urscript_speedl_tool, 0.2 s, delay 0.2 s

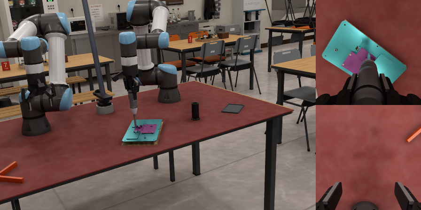R -547 441 1508, -1 100 0, -86 -1 -51, 81. L -152 461 1658, 0 100 -1, -51 1 86, 36. Camera 1427, -2 30 95, 100 6 0

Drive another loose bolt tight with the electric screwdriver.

speedl(in_tool([0.000, 0.000, 0.000, 0.00, 0.00, 0.00]), a=5) # right
rq_move(14) # right
speedl(in_tool([0.001, 0.000, 0.013, 0.00, 0.00, 0.00]), a=5) # left
rq_move(255) # left
